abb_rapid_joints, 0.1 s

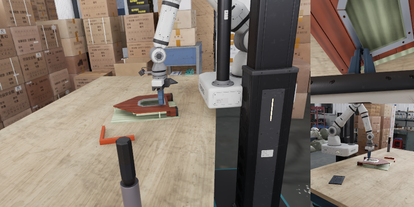R joints -96 35 126 -3 19 24, 18 414 57, 2 -1 -100, 97 -26 2, 6. Torso joints 503. Base. Camera -1004 390 427, 94 5 -34, 2 -100 -8
MoveAbsJ [-96.4,35.3,125.6,-3.4,19.4,24.4], vmax, fine, tool0;
g_MoveTo 6.0;
Set_torso [502.6];
Set_base [0.0,0.0,0.0];

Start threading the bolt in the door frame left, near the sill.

MoveAbsJ [-96.3,35.4,125.5,-2.4,19.7,50.4], vmax, fine, tool0;
g_MoveTo 0.0;
Set_base [-0.1,0.0,0.0];
